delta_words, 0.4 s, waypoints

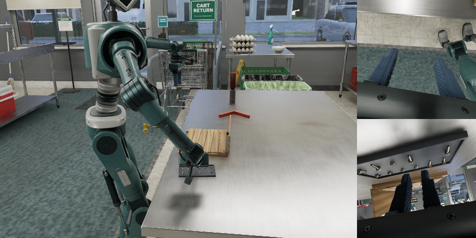R 49 597 1203, 4 60 80, -100 0 5, 16. L -14 401 1858, 0 100 0, -31 -1 -95, 56. Base. Camera 631, -1 32 95, 100 2 0

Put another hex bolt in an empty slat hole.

R down 11 away 19 ccw 1 close 3 L right 0 B500500500
